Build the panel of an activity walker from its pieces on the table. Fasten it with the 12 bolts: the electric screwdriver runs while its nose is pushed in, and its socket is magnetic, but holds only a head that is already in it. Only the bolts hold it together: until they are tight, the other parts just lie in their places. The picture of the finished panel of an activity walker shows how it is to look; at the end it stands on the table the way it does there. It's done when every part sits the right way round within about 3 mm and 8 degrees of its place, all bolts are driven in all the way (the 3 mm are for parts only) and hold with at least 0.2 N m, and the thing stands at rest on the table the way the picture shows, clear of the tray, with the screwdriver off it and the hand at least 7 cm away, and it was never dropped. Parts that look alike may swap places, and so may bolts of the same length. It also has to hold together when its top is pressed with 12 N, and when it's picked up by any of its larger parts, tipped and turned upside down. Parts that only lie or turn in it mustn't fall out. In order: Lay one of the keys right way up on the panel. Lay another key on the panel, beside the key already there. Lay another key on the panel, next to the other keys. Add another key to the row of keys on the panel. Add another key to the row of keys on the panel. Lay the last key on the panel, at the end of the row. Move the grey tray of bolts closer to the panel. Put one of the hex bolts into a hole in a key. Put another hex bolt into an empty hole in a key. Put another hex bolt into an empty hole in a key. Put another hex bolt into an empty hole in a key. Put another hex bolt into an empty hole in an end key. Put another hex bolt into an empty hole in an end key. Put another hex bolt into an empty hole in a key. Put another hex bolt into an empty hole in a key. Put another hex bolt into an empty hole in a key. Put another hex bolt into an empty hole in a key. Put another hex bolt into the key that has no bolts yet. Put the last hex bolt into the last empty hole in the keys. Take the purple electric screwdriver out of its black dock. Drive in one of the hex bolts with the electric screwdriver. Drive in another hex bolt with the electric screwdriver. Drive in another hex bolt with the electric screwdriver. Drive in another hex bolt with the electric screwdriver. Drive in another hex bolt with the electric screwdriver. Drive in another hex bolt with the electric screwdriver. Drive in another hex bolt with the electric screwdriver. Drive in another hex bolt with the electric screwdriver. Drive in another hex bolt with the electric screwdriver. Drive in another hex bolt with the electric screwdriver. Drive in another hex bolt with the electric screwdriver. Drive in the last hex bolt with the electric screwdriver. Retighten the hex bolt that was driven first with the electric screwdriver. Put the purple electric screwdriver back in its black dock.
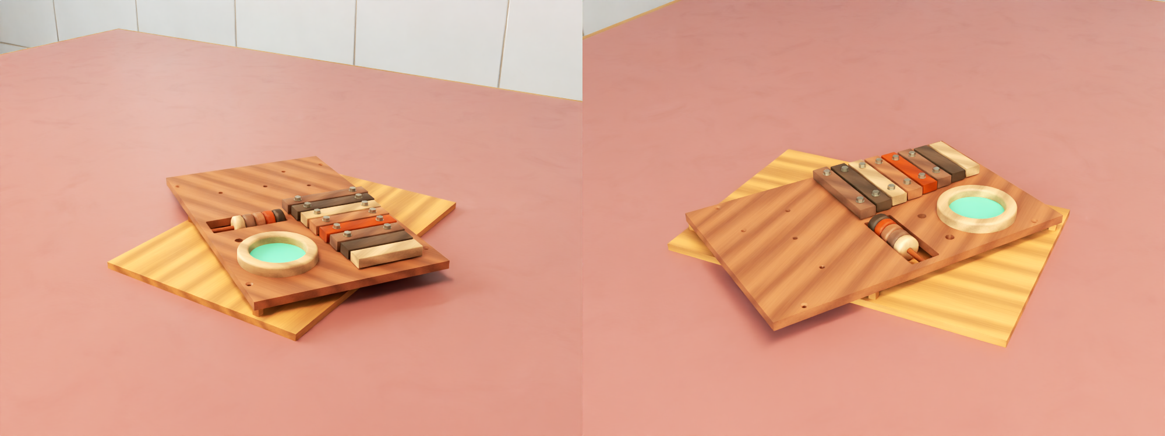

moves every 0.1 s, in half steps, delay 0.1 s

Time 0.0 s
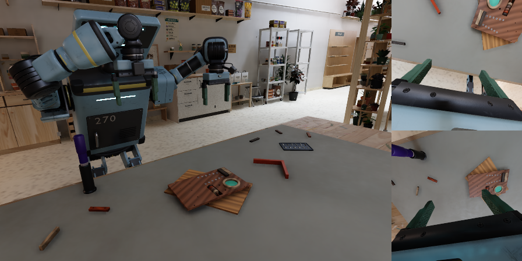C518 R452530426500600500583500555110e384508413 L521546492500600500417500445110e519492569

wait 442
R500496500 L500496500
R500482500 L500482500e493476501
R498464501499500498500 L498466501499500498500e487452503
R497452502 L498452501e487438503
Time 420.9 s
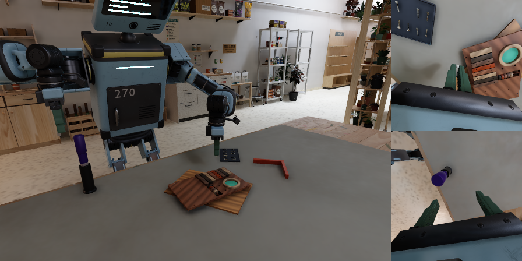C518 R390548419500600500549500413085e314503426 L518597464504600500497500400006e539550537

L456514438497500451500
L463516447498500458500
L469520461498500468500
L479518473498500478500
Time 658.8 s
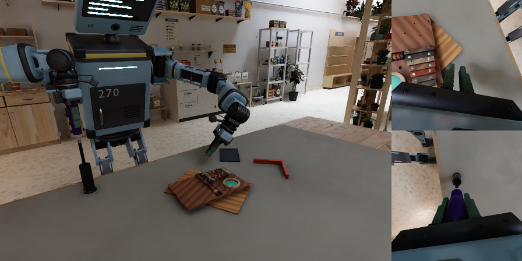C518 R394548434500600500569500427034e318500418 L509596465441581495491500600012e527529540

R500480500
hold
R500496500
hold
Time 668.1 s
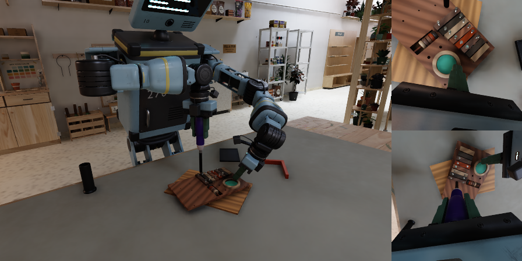C518 R502565437499600500588501452034e433508402 L533607434452584525545499589000e565536493

hold
hold
hold
hold
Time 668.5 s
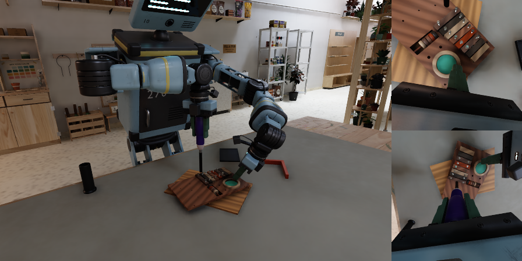C518 R502565437499600500588501452034e433508402 L533607434453585525545499589000e565536493

hold
hold
hold
Le480572523
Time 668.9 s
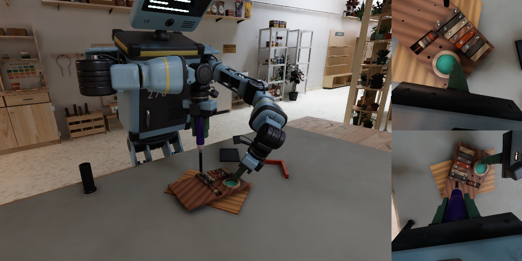C518 R502565437499600500588501452034e433508402 L533607434453585525545499589000e565536493

hold
hold
L501514502499498498500
hold
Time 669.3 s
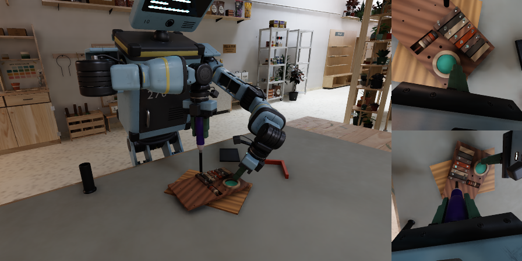C518 R502565437500600500588500452034e433508401 L533607434453585524545499589000e563544495

hold
hold
L501516502
hold
hold
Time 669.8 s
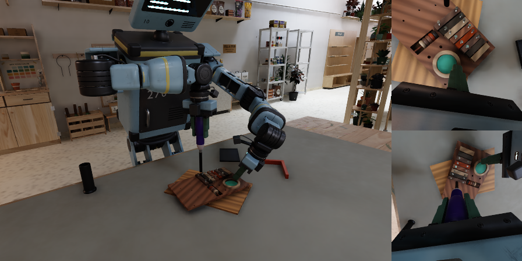C518 R502565437500600500588501452034e433508402 L533607434452585524545500589000e563544496

hold
hold
hold
hold
hold
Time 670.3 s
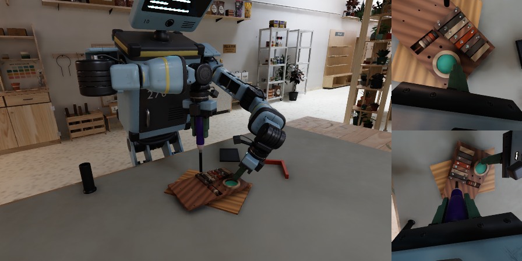C518 R502565437499600500588501452034e433508401 L533607434452585524545500589000e563544496

hold
hold
hold
hold
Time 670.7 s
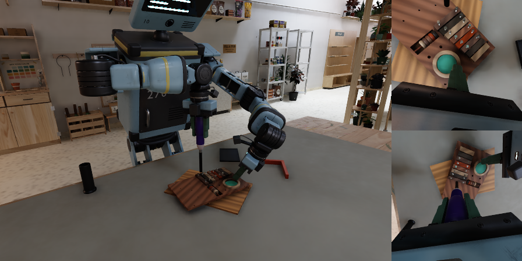C518 R502565437499600500588501452034e433508402 L533607434452585524545500589000e563544496

hold
hold
hold
hold
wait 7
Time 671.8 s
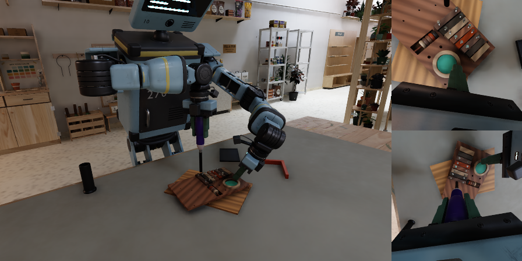C518 R502565437499600500588501452034e433508402 L533607434452585524545500589000e563544496

hold
hold
hold
hold
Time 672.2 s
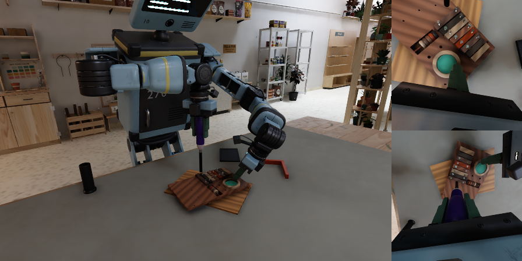C518 R502565437499600500588501452034e433508402 L533607434452585524545500589000e563544496

hold
hold
hold
hold
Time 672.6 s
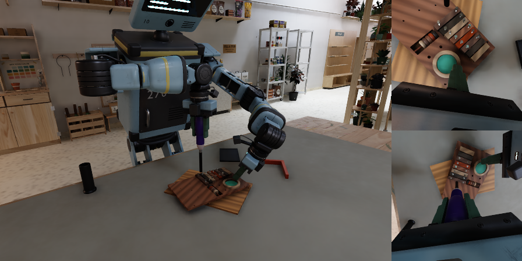C518 R502565437499600500588501452034e433508401 L533607434452585524545500589000e563544496

hold
hold
hold
hold
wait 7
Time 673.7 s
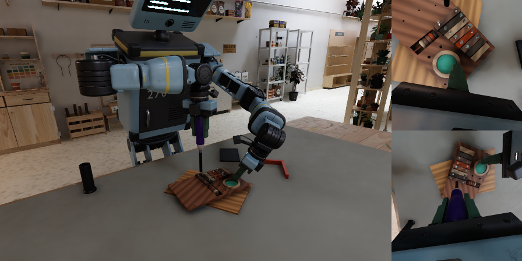C518 R502565437499600500588501452034e433508402 L533607433452585524545500589000e563544496

hold
hold
hold
hold
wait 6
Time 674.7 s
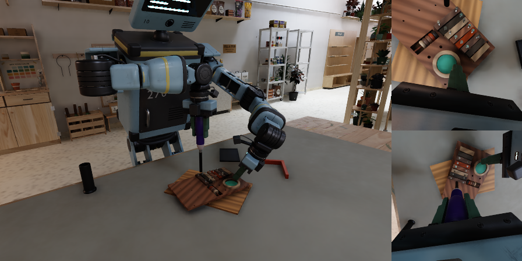C518 R502565437499600500588501452034e433508401 L533607433452585524545500589000e563544496

hold
hold
hold
hold
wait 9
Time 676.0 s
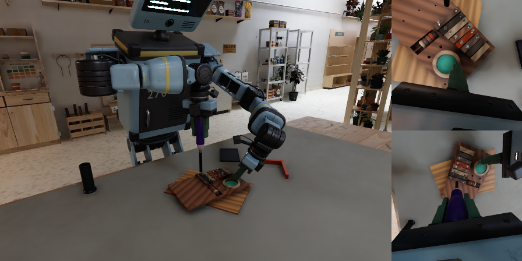C518 R502565437499600500588501452034e433508401 L533607433452585524545500589000e563544496

hold
hold
hold
hold
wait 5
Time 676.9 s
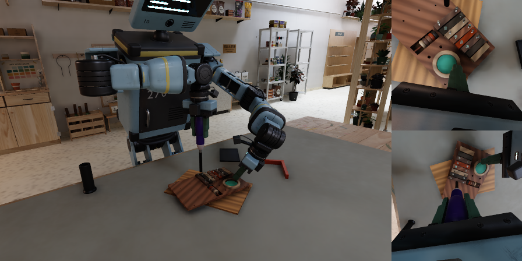C518 R502565437499600500588501452034e433508401 L533607433452585524545500589000e563544496

hold
hold
hold
hold
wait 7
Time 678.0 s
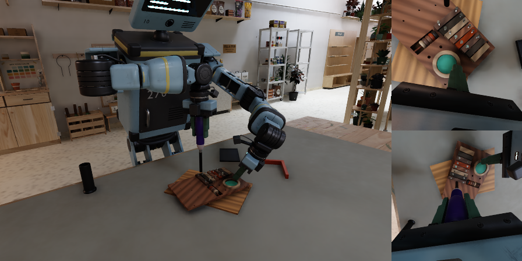C518 R502565437499600500588501452034e433508401 L533607433452585524545500589000e563544496

hold
hold
hold
hold
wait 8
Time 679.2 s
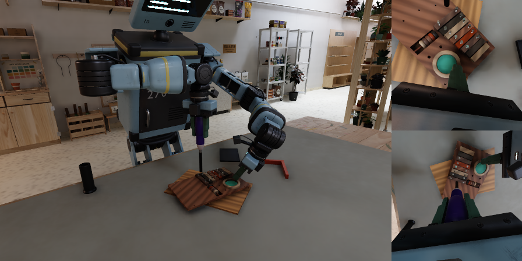C518 R502565437499600500588501452034e433508401 L533607433452585524545500589000e563544496

hold
hold
hold
hold
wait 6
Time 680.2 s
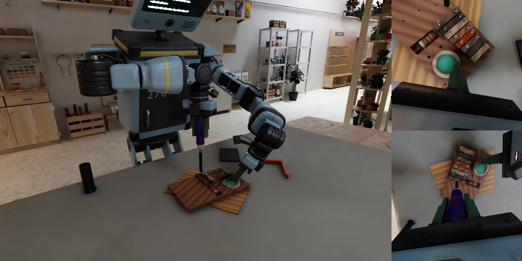C518 R502565437499600500588501452034e433508401 L533607433452585524545500589000e563544496

hold
hold
hold
hold
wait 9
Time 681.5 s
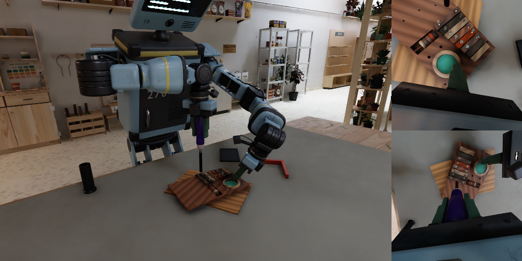C518 R502565437499600500588501452034e433508402 L533607433452585524545500589000e563544496

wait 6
R502500499
R502504499
R502510499
R503514498
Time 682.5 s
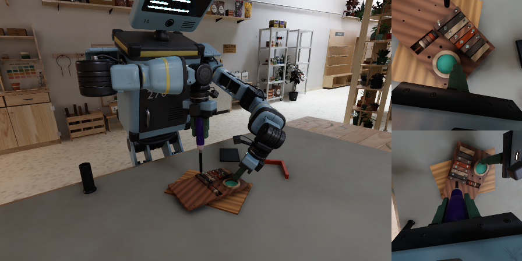C518 R502566437500600500588500452034e433508402 L533607433452585524545500589000e563544496

R504516499
R503516500
R502516499
R503514498
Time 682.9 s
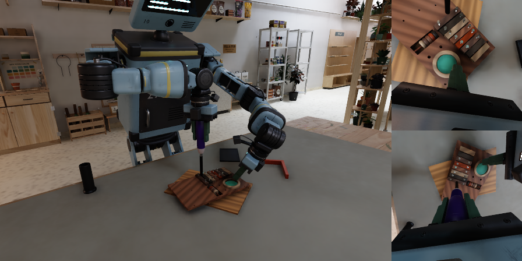C518 R502569437499600500588501452034e434510402 L533607433452585524545500589000e563544496

R504510499
hold
hold
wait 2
R500500497
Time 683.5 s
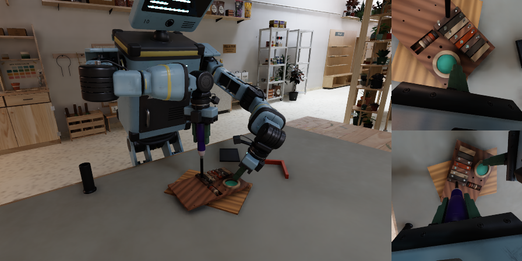C518 R502571437500600500588501452034e434511402 L533607433452585524545500589000e563544496

hold
hold
hold
hold
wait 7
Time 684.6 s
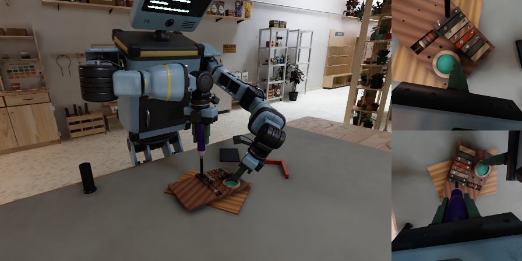C518 R502571437499600500588501452034e434511402 L533607433452585524545500589000e563544496

hold
hold
hold
hold
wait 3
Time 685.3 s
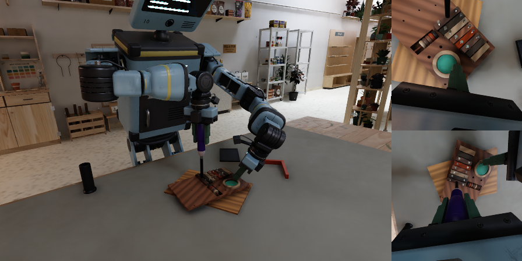C518 R502571437500600500588501452034e434511402 L533607433452585524545500589000e563544496

hold
hold
hold
hold
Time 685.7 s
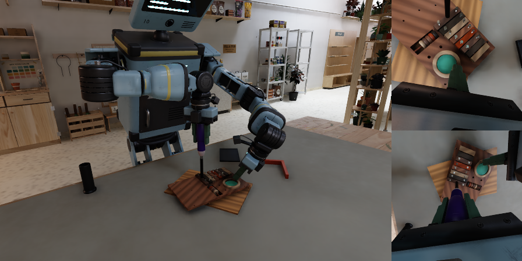C518 R502571437500600500588501452034e434511402 L533607433452585524545500589000e563544496

hold
hold
hold
hold
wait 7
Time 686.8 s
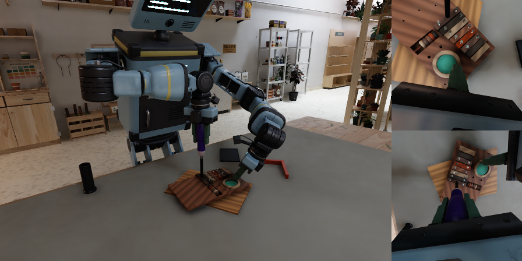C518 R502571437500600500588501452034e434511402 L533607433452585524545500589000e563544496

hold
hold
R500500500
R500502500
hold
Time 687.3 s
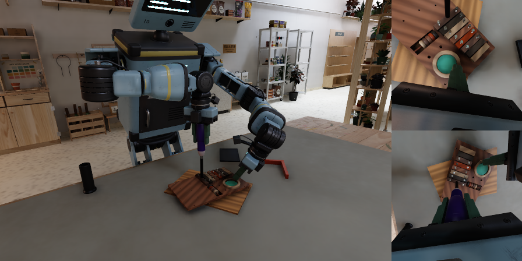C518 R502571437500600500588500452034e434512402 L533607433452585524545500589000e563544496

R502502499
R502502499
R502502499
R502502499
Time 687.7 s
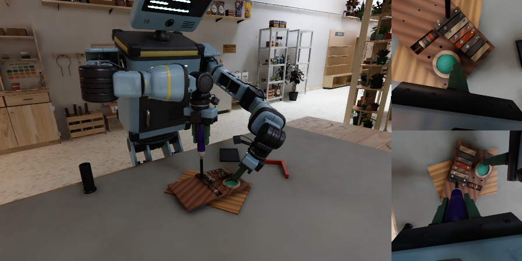C518 R502572437500600500588501452034e434512402 L533607433452585524545500589000e563544496

hold
R502502499
hold
R500502497
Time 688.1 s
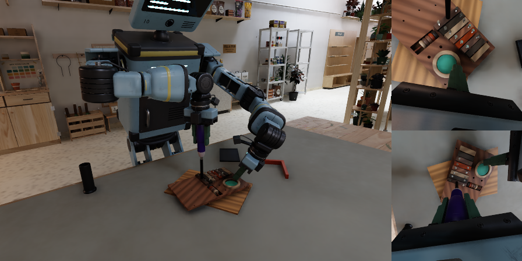C518 R502572437499600500588501452034e434512402 L533607433452585524545500589000e563544496

R502500499
hold
hold
hold
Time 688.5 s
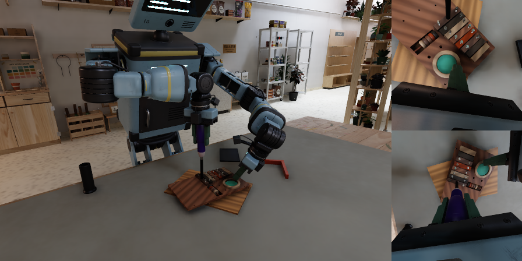C518 R502572437499600500588501452034e434512402 L533607433452585524545500589000e563544496

hold
hold
hold
hold
hold
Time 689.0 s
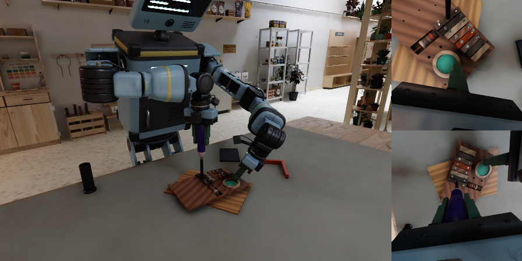C518 R502572437499600500588501452034e434512402 L533607433452585524545500589000e563544496

hold
hold
hold
hold
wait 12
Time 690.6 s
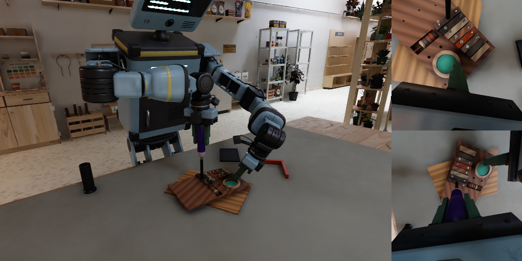C518 R502572437499600500588501452034e434512402 L533607433452585524545500589000e563544496

hold
hold
hold
hold
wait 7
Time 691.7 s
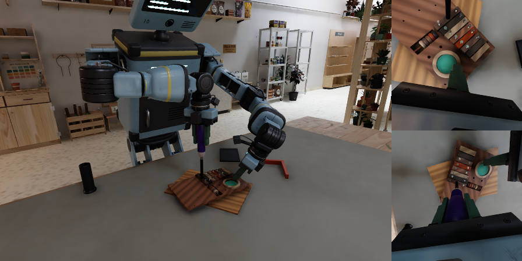C518 R502572437499600500588501452034e434512402 L533607433452585524545500589000e563544496

hold
hold
hold
hold
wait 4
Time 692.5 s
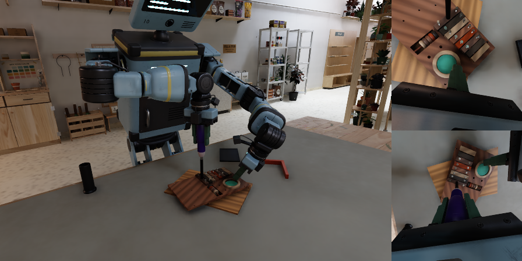C518 R502572437499600500588501452034e434512402 L533607433452585524545500589000e563544496

hold
hold
R500494497
R500490497
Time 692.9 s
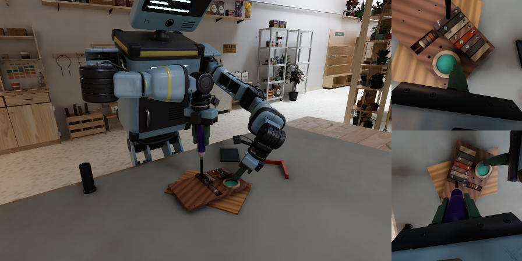C518 R502572437499600500588501452034e434512402 L533607433452585524545500589000e563544496

R502486499
R502484499
R498488501
R495494504
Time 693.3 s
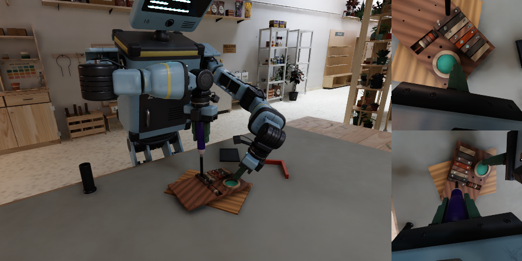C518 R502569437500600500588501452034e434510402 L533607433452585524545500589000e563544496

R493498508
R490500510
R490500510
R492500509
